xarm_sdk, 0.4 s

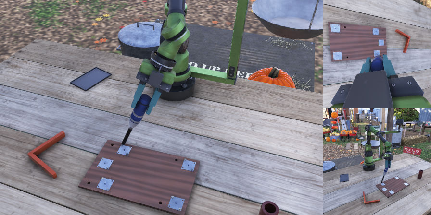R 362 32 955, 42 -29 -86, 18 -90 39, 34. Camera 966 331 1502, -72 -29 -64, -36 93 -1
arm.set_servo_cartesian([362.0, 31.7, 954.8, 155.6, -18.9, 19.5])
arm.set_gripper_position(310)

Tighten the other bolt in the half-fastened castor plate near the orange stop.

arm.set_servo_cartesian([392.5, -8.0, 974.9, 173.5, -20.5, 19.2])
arm.set_gripper_position(4)
